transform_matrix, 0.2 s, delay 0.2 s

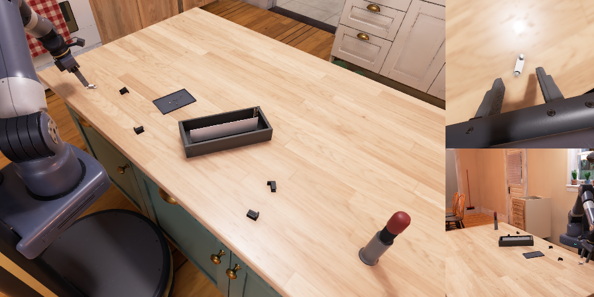R 441 337 41, 17 -24 -96, -39 -91 16, 50. Base. Camera -132 -682 748, 58 35 -74, 53 -85 0
matrix: 0.904 -0.393 0.168 0.441 -0.350 -0.906 -0.240 0.337 0.247 0.159 -0.956 0.041; gripper: 0.050
base: 0.000 0.000 0.000

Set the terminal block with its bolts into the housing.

matrix: 0.986 0.129 0.103 0.446 0.137 -0.987 -0.080 0.329 0.091 0.093 -0.992 0.042
